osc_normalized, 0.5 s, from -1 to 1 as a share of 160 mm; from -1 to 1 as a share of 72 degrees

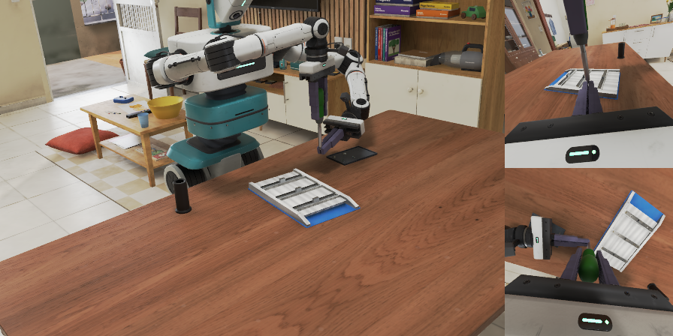R 420 69 210, 1 0 -100, 21 -98 0, 35. L 419 81 89, 20 -95 -23, -98 -21 0, 2. Base. Camera 1553 -1097 722, -73 57 -39, 64 77 -7

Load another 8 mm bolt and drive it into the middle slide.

[0.011, 0.010, -0.016, 0.000, 0.000, 0.000, 1.00, -0.003, -0.001, -0.001, -0.004, 0.001, 0.001, 1.00, 0.000, 0.000, 0.000]
